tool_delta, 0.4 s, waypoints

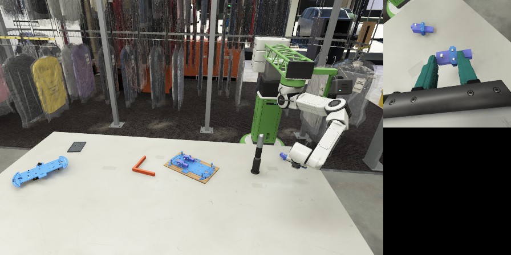R 555 707 985, 37 68 63, 84 5 -55, 38. Base. Camera 810, 1 46 89, 100 -2 0

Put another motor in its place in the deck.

R597493409500500500488 B500500500
